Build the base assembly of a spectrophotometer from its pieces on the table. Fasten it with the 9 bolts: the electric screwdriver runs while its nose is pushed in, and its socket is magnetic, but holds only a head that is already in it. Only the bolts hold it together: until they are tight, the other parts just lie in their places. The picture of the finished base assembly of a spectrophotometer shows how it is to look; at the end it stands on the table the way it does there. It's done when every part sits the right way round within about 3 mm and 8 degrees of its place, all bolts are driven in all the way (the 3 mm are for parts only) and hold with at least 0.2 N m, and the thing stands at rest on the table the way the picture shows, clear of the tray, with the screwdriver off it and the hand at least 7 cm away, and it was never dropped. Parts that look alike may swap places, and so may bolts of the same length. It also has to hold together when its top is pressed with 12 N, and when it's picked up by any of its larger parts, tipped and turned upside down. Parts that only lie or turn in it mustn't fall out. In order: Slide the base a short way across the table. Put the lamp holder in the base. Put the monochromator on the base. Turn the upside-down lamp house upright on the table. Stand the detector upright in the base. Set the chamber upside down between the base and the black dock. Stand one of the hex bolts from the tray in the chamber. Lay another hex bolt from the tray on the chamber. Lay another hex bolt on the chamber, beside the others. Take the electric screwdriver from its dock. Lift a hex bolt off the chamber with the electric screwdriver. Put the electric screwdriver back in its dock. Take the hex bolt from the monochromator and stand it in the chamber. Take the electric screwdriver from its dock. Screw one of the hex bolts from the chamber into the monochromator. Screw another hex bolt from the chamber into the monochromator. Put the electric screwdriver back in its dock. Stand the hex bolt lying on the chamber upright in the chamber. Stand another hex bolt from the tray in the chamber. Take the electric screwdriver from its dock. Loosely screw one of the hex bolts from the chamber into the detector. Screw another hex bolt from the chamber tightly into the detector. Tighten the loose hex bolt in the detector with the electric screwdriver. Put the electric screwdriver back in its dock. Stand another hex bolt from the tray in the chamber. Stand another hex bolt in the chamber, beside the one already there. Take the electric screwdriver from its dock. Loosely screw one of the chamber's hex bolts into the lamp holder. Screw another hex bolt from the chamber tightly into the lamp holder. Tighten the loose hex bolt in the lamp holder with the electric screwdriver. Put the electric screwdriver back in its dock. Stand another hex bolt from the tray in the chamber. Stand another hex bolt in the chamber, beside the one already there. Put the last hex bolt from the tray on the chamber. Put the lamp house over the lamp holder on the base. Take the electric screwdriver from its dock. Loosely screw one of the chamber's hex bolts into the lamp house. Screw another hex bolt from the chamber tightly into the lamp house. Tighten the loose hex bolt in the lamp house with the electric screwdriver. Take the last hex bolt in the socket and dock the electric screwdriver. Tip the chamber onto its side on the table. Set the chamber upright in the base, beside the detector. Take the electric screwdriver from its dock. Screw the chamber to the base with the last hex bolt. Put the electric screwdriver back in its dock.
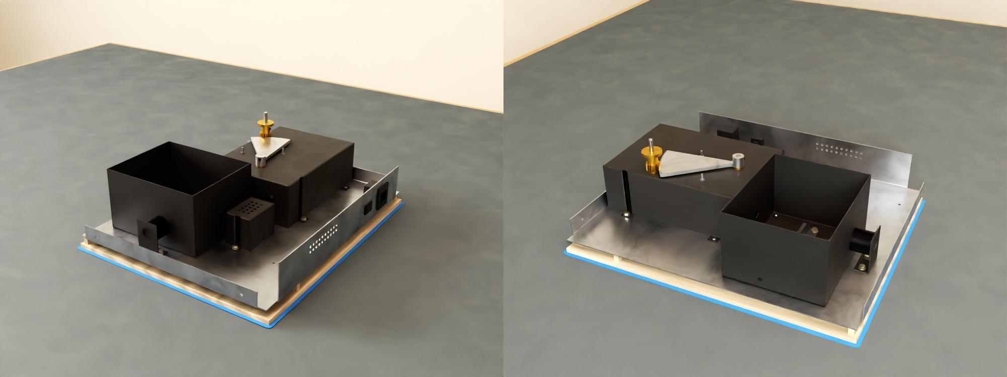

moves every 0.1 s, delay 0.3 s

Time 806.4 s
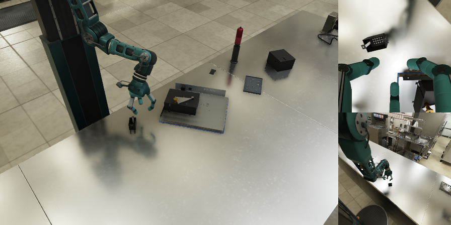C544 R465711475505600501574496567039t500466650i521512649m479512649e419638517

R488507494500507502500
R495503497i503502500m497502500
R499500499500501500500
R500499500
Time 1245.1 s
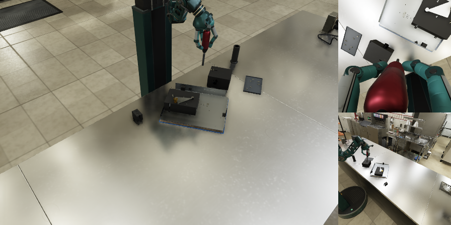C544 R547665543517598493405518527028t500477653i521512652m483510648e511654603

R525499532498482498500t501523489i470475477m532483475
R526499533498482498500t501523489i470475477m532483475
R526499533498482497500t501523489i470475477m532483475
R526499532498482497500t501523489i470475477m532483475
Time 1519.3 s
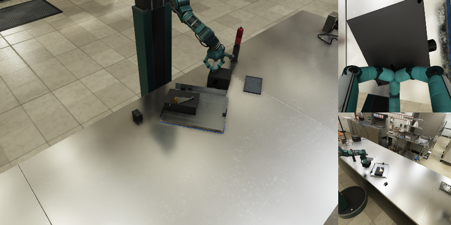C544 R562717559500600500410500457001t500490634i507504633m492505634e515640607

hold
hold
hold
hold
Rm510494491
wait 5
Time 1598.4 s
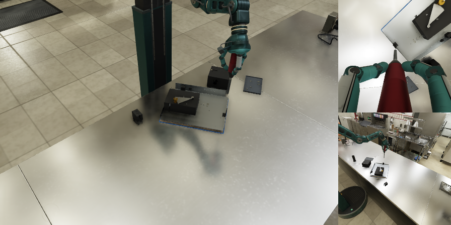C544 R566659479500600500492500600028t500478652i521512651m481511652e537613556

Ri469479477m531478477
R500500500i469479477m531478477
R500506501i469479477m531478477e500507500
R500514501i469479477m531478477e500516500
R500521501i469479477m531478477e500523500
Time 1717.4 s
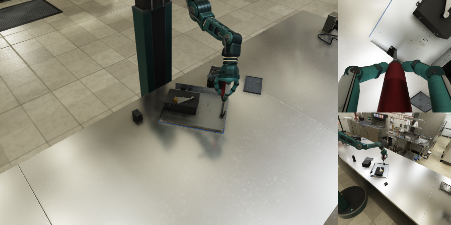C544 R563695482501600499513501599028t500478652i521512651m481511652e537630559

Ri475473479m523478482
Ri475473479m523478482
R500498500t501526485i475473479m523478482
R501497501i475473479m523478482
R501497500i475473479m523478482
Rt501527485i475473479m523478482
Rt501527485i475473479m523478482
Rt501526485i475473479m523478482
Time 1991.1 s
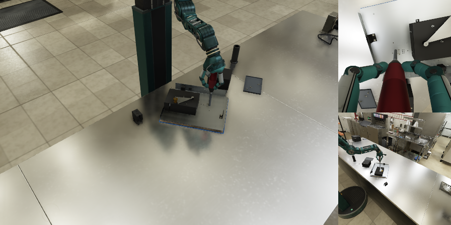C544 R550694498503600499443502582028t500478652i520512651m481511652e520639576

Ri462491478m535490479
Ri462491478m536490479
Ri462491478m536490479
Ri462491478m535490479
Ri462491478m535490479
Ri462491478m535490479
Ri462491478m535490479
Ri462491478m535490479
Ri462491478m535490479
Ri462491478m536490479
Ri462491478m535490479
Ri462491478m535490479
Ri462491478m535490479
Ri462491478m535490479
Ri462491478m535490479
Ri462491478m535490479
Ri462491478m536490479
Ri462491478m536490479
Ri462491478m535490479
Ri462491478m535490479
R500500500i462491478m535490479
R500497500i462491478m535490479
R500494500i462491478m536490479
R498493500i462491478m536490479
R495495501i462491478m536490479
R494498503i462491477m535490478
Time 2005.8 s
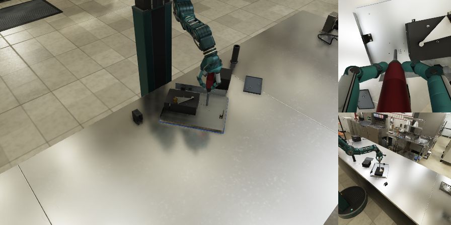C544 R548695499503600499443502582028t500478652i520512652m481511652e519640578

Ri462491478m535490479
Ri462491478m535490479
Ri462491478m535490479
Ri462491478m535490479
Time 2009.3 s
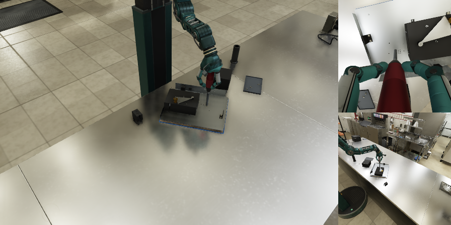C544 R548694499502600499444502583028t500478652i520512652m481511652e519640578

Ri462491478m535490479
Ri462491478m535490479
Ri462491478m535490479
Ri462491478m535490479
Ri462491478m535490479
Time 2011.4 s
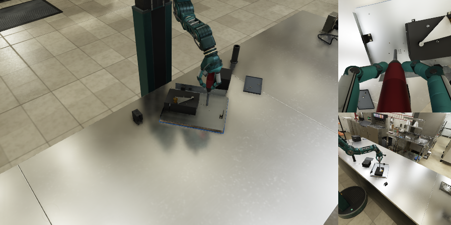C544 R548695499502600499443502582028t500478652i520512651m481511652e519640578

Ri462491478m535490479
Ri462491478m535490479
Ri462491478m535490479
Ri462491478m535490479
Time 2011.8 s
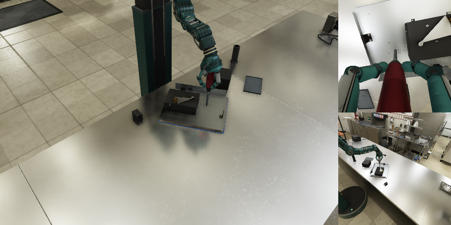C544 R547694499502600499443502582028t500478652i520512652m481511652e519640578

Ri462491478m535490479
Ri462491478m535490479
Ri462491478m535490479
Ri462491478m535490479
R500500500i462491478m535490479
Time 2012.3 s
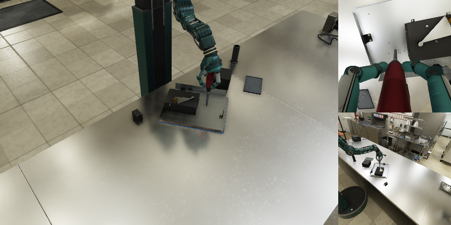C544 R547694499502600499443502582028t500478652i520512652m481511652e519640578

R500501500i462491478m535490479
Ri462491478m535490479
Ri462492478m535490479
Ri462491478m535490479
Ri462491478m535490479
Ri462491478m535490479
Ri462491478m535490479
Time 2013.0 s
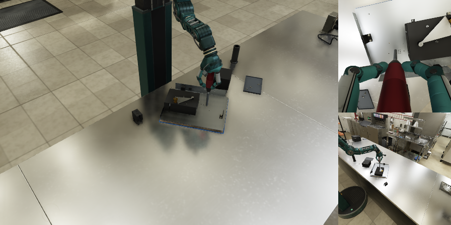C544 R547694499502600499443502582028t500478652i520512652m481511652e519640578

Ri462491478m535490479
Ri462491478m535490479
Ri462491478m535490479
Ri462491478m535490479
R501498500i462491478m535490479
Ri462491478m535490479
R501497499i462491478m535490479
Ri462491478m535490479
R500498500i462491478m535490479
Ri462491478m535490479
Ri462491478m535490479
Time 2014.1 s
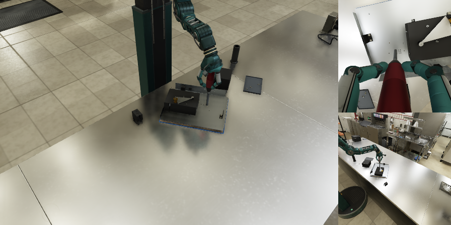C544 R548694499502600499443502582028t500478652i520512652m481511652e519640578

Ri462491478m535490479
Ri462491478m535490479
Ri462491478m535490479
R500500501i462491478m535490479
R499501501i462491478m535490479
R499501501i462491478m535490479
Ri462491478m535490479
Ri462491478m535490479
R500500500i462491478m535490479
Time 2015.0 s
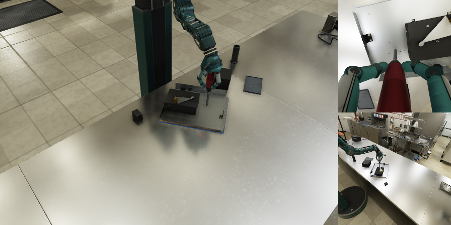C544 R548695499502600499443502582028t500478652i520512652m481511652e519640578

Ri462491478m535490479
Ri462491478m535490479
Ri462491478m535490479
Ri462491478m535490479
Ri462491478m535490479
Ri462491478m535490479
Ri462491478m535490479
Ri462491478m535490479
Ri462491478m535490479
Ri462491478m535490479
Ri462491478m535490479
Ri462491478m535490479
Ri462491478m535490479
Ri462491478m535490479
Ri462491478m535490479
Ri462491478m535490479
Ri462491478m535490479
Rt501525486i462491478m535490479
Rt501525486i462491478m535490479
Rt501525486i462491478m535490479
Rt501525486i462491478m535490479
Rt501525486i462491478m535490479
Rt501525486i462491478m535490479
Rt501525486i462491478m535490479
Rt501525486i462491478m535490479
Rt501525486i462491478m535490479
Rt501525486i462491478m535490479
Rt501525486i462491478m535490479
Rt501525486i462491478m535490479
Rt501525486i462491478m535490479
Rt501525486i462491478m535490479
Rt501525486i462491478m535490479
Rt501525486i462491478m535490479
Rt501525486i462491478m535490479
Rt501525486i462491478m535490479
Rt501525486i462491478m535490479
Rt501525486i462491478m535490479
Rt501525486i462491478m535490479
Rt501525486i462491478m535490479
Rt501525486i462491478m535490479
Rt501525486i462491478m535490479
Rt501525486i462491478m535490479
Rt501525486i462491478m535490479
Rt501525486i462491478m535490479
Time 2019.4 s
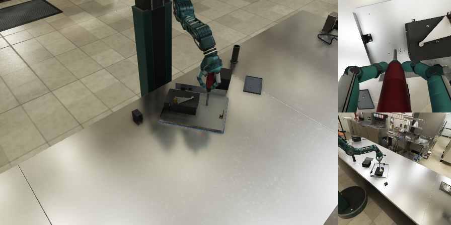C544 R548695499502600499443502582028t500478652i520512652m481511652e519640578

Rt501525486i462491478m535490479
Rt501525486i462491478m535490479
Rt501525486i462491478m535490479
Rt501525486i462491478m535490479
Rt501525486i462491478m535490479
Rt501525486i462491478m535490479
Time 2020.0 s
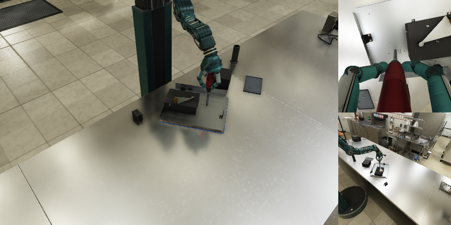C544 R548695499502600499443502582028t500478652i520512652m481511652e519640578

Rt501525486i462491478m535490479
Rt501525486i462491478m535490479
Rt501525486i462491478m535490479
Rt501525486i462491478m535490479
Rt501525486i462491478m535490479
Rt501525486i462491478m535490479
Rt501525486i462491478m535490479
Rt501525486i462491478m535490479
Rt501525486i462491478m535490479
Rt501525486i462491478m535490479
Rt501525486i462491478m535490479
Rt501525486i462491478m535490479
Rt501525486i462491478m535490479
Rt501525486i462491478m535490479
Rt501525486i462491478m535490479
Rt501525486i462491478m535490479
Rt501525486i462491478m535490479
Rt501525486i462491478m535490479
Rt501525486i462491478m535490479
Rt501525486i462491478m535490479
Rt501525486i462491478m535490479
Rt501525486i462491478m535490479
Rt501525486i462491478m535490479
Rt501525486i462491478m535490479
Rt501525486i462491478m535490479
Rt501525486i462491478m535490479
Rt501525486i462491478m535490479
Rt501525486i462491478m535490479
Rt501525486i462491478m535490479
Rt501525486i462491478m535490479
Rt501525486i462491478m535490479
Rt501525486i462491478m535490479
Rt501525486i462491478m535490479
Rt501525486i462491478m535490479
Rt501525486i462491478m535490479
Rt501525486i462491478m535490479
Rt501525486i462492478m535490479
Rt501525486i462492478m535490479
Rt501525486i462491478m535490479
Rt501525486i462491478m535490479
Rt501525486i462491478m535490479
Rt501525486i462492478m535490479
Rt501525486i462492478m535490479
Rt501525486i462491478m535490479
Rt501525486i462491478m535490479
Rt501525486i462491478m535490479
Rt501525486i462492478m535490479
Rt501525486i462492478m535490479
Rt501525486i462491478m535490479
Rt501525486i462491478m535490479
Rt501525486i462491478m535490479
Rt501525486i462492478m535490479
Rt501525486i462492478m535490479
Rt501525486i462491478m535490479
Rt501525486i462491478m535490479
Rt501525486i462491478m535490479
Rt501525486i462492478m535490479
Rt501525486i462492478m535490479
Rt501525486i462491478m535490479
Rt501525486i462491478m535490479
Rt501525486i462491478m535490479
Rt501525486i462492478m535490479
Rt501525486i462492478m535490479
Rt501525486i462491478m535490479
Rt501525486i462491478m535490479
Rt501525486i462491478m535490479
Rt501525486i462492478m535490479
Rt501525486i462492478m535490479
Rt501525486i462491478m535490479
Rt501525486i462491478m535490479
Rt501525486i462491478m535490479
Rt501525486i462492478m535490479
Rt501525486i462492478m535490479
R500502501t501525486i462491478m535490479
R499503501t501525486i462491478m535490479
R499504501500500500500t501525486i462492478m535490479
R500505500t501525486i462492478m535490479
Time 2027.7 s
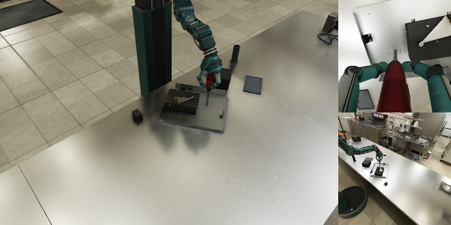C544 R548695499502600499443502582028t500478652i520512651m481511652e519640578

R500505500t501525486i462492478m535490479
Rt501525486i462492478m535490479
Rt501525486i463492478m535490479
Rt501525486i463492478m535490479
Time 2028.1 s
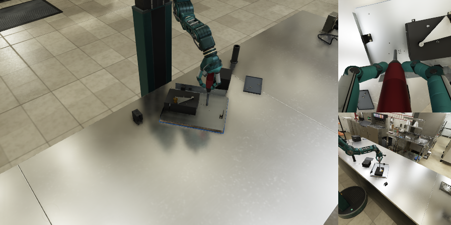C544 R548695499503600499443502582028t500478652i520512651m481511652e519640578

Rt501525486i462492478m535490479
Rt501525486i462492478m535490479
Rt501525486i463492478m535490479
Rt501525486i463492479m535490479
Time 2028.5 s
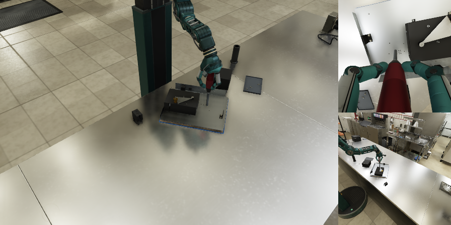C544 R548695499502600499443502582028t500478652i520512651m481511652e519640578

Rt501525486i462492478m535490479
R500502500t501525486i462492478m535490479
R500499501t501525486i462492478m535490479
R499498501t501525486i463492478m535490479
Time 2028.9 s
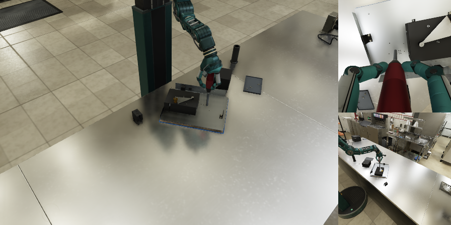C544 R548695499502600499443502582028t500478652i520512651m481511652e519640578

Rt501525486i462491478m535490479
Rt501525486i462491477m535490479
R500500500t501525486i462491477m535490479
Rt501525486i462491478m535490479
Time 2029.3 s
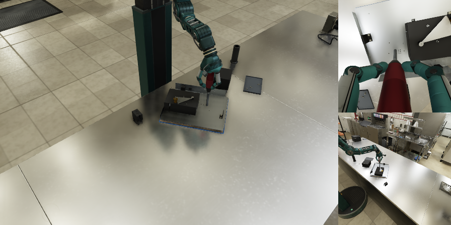C544 R547695499502600499443502582028t500478652i520512651m481511652e519640578

Rt501525486i462492478m535490479
Rt501525486i462492478m535490479
Rt501525486i462491478m535490479
Rt501525486i462491478m535490479
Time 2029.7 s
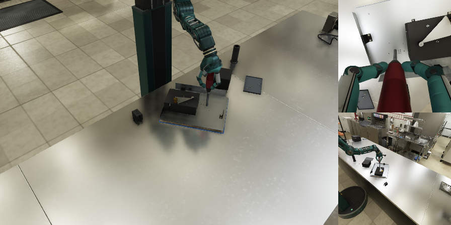C544 R547695499502600499443502582028t500478652i520512651m481511652e519640578

Rt501525486i462492478m535490479
Rt501525486i462492478m535490479
Rt501525486i462491478m535490479
Rt501525486i462491478m535490479
Rt501525486i462492478m535490479
Rt501525486i462492478m535490479
Rt501525486i462491478m535490479
Rt501525486i462491478m535490479
Rt501525486i462491478m535490479
Rt501525486i462492478m535490479
Rt501525486i462492478m535490479
Rt501525486i462492478m535490479
Rt501525486i462491478m535490479
Rt501525486i462491478m535490479
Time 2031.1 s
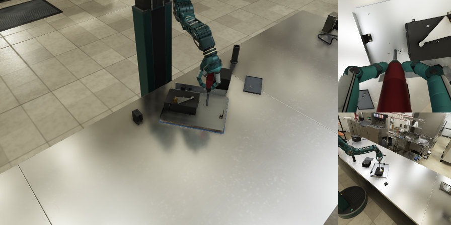C544 R547695499502600499443502582028t500478652i520512651m481511652e519640578

Rt501525486i462492478m535490479
Rt501525486i462492478m535490479
Rt501525486i462492478m535490479
Rt501525486i462491478m535490479
Rt501525486i462491478m535490479
Rt501525486i462492478m535490479
Rt501525486i462492478m535490479
Rt501525486i462492478m535490479
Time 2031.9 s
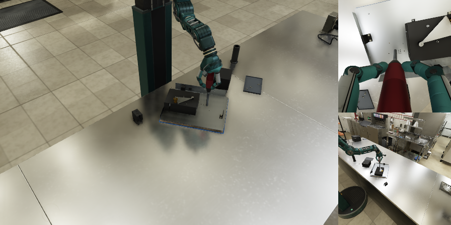C544 R547695499502600499443502582028t500478652i520512651m481511652e519640578

Rt501525486i462491478m535490479
Rt501525486i462491478m535490479
Rt501525486i462492478m535490479
Rt501525486i462492478m535490479
Rt501525486i462492478m535490479
Rt501525486i462491478m535490479
Rt501525486i462491478m535490479
Rt501525486i462492478m535490479
Rt501525486i462492478m535490479
Rt501525486i462492478m535490479
Rt501525486i462491478m535490479
Rt501525486i462491478m535490479
Rt501525486i462492478m535490479
Rt501525486i462492478m535490479
Rt501525486i462492478m535490479
R500499500t501525486i462491478m535490479
R500496500t501525486i462491478m535490479
R500491500t501525486i462491477m535490479
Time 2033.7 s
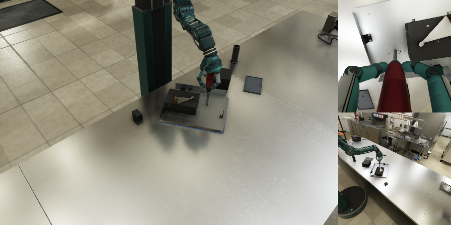C544 R547695499502600499443502582028t500478652i520512651m481511652e519640578

R500482500t501525486i461491477m535490479
R500475501t501525486i462492478m535490479
R502473510500496500500t501525486i462492478m535490479
R505475521500490500500t501525486i462492478m535490479
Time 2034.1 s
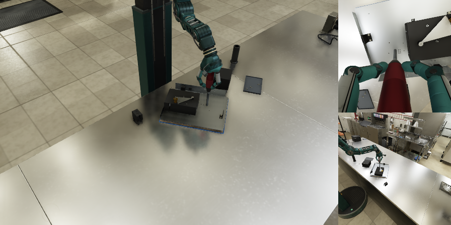C544 R547693499502600499443502582028t500478652i520512652m481511652e519640578

R506481532500486501500t501525486i462491477m535490479
R508485538500484501500t501525486i462491477m535490479
R508488541501482500500t501525486i462491477m535490479
R508488541501481500500t501525486i462492478m535490479
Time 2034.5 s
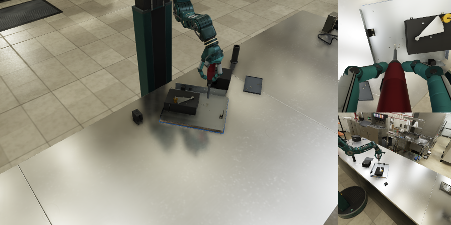C544 R549682505502600499436503576028t500478652i520512652m481511652e519642582

R508489540501482501500t501525486i462492478m535490479
R508490540501482501500t501525486i462491477m535490479
R508492541501482500500t501525486i462491477m535490479
R508494541501482500500t501525486i462491477m535490479
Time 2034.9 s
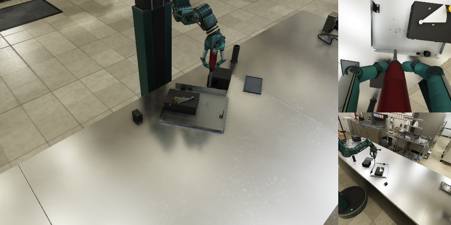C544 R553677522502600499418502557028t500478652i520512652m481511652e518646591

R508496541501482500500t501525486i462491477m535490479
R508497541501481500500t501525486i462491477m535490479
R507499539501482500500t501525486i462491477m535490479
R506500535501484500500t501525486i462491477m535490479
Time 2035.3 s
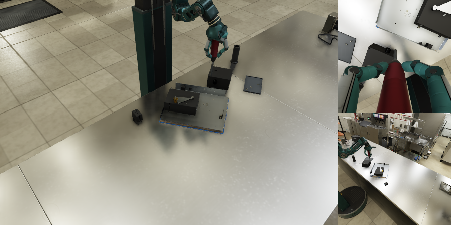C544 R556674539501600499406501534028t500478652i520512651m481511652e516648600

R505501528501487500500t501525486i462491477m535490479
R504501521501490500500t501525486i462491477m535490479
R503501512t501525486i462491477m535490479
Rt501525486i462491477m535490479
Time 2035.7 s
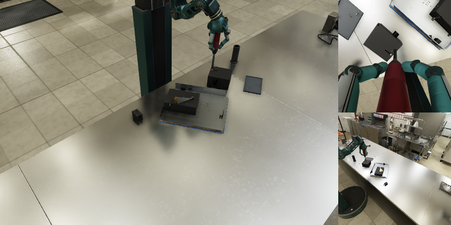C544 R560674555501600500400501509028t500478652i520512651m481511652e514650607

Rt501525486i462491477m535490479
Rt501525486i462491477m535490479
R500498500500499500500t501525486i462491477m535490479
Rt501525486i462491477m535490479
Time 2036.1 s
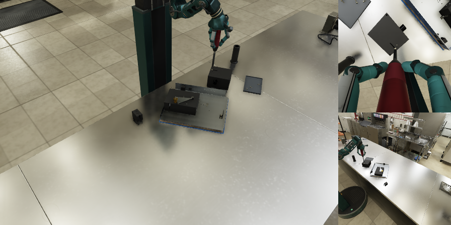C544 R561675560500600501400500503028t500478652i520512651m481511652e514650609

R500499500500500500500t501525486i462491477m535490479
Rt501525486i462491477m535490479
Rt501525486i462491477m535490479
Rt501525486i462491477m535490479
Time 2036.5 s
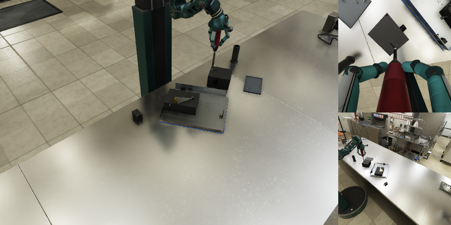C544 R561675559500600501400500502028t500478652i520512651m481511652e514650609

Rt501525486i462491477m535490479
Rt501525486i462491477m535490479
Rt501525486i462491477m535490479
Rt501525486i462491477m535490479
Rt501525486i462491477m535490479
Rt501525486i462491477m535490479
Rt501525486i462491477m535490479
Rt501525486i462491477m535490479
Rt501525486i462491477m535490479
Rt501525486i462491477m535490479
Rt501525486i462491477m535490479
Rt501525486i462491477m535490479
Rt501525486i462491477m535490479
Rt501525486i462491477m535490479
Rt501525486i462491477m535490479
Rt501525486i462491477m535490479
Rt501525486i462491477m535490479
Rt501525486i462491477m535490479
Rt501525486i462491477m535490479
Rt501525486i462491477m535490479
Rt501525486i462491477m535490479
Rt501525486i462491477m535490479
Rt501525486i462491477m535490479
Rt501525486i462491477m535490479
Rt501525486i462491477m535490479
Rt501525486i462491477m535490479
Rt501525486i462491477m535490479
Rt501525486i462491477m535490479
Rt501525486i462491477m535490479
Rt501525486i462491477m535490479
Rt501525486i462491477m535490479
Rt501525486i462491477m535490479
Rt501525486i462491477m535490479
Rt501525486i462491477m535490479
Rt501525486i462491477m535490479
Rt501525486i462491477m535490479
Rt501525486i462491477m535490479
Rt501525486i462491477m535490479
Rt501525486i462491477m535490479
Rt501525486i462491477m535490479
Rt501525486i462491477m535490479
Rt501525486i462491477m535490479
R500501501t501525486i462491477m535490479
R500507501t501525486i462491477m535490479
R500512501t501525486i462491477m535490479
R500512501t501525486i462491477m535490479
R500509501t501525486i462491477m535490479
Rt501525486i462491477m535490479
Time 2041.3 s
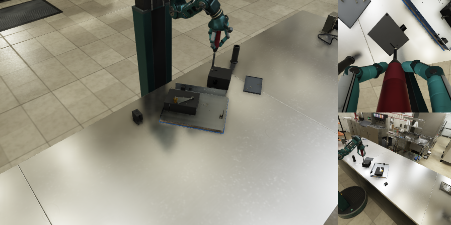C544 R561677560500600501400500502028t500478652i520512651m481511652e513650610

Rt501525486i462491477m535490479
Rt501525486i462491477m535490479
Rt501525486i462491477m535490479
Rt501525486i462491477m535490479
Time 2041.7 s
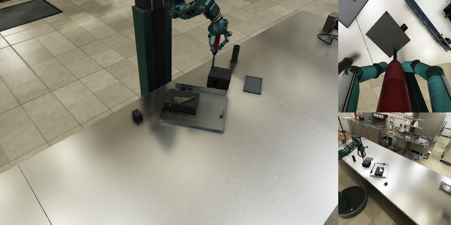C544 R561681560500600501400500502028t500478652i520512651m481511652e512650611

Rt501525486i462491477m535490479
Rt501525486i462491477m535490479
Rt501525486i462491477m535490479
R500500500t501525486i462491477m535490479
R500501500t501525486i462491477m535490479
R499502500t501525486i462491477m535490479
R499502500t501525486i462491477m535490479
Rt501525486i462492477m535490479
R500501501t501525486i462491477m535490479
